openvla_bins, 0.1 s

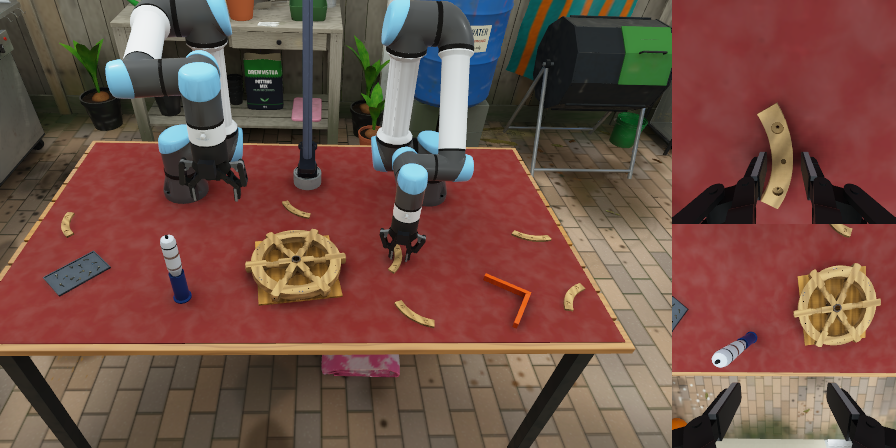R -275 -67 1075, -5 76 65, 100 2 5, 85. L 190 88 1400, -4 76 65, 98 15 -12, 37. Camera 1001, 4 -76 -65

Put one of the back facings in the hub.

128 128 128 128 128 128 254 128 128 128 128 128 128 87
